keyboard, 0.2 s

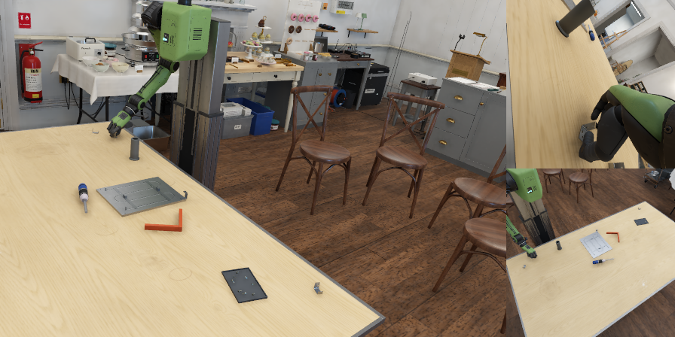R -595 888 2175, -44 90 -5, -18 -14 -97, 14, tips 17 25 106, 18 65 108, 6 43 74, -10 41 66. Base. Camera 1657, 6 40 91, 99 -15 0

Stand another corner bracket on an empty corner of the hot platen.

> x6 thumb 0 4 0 index 0 -3 0
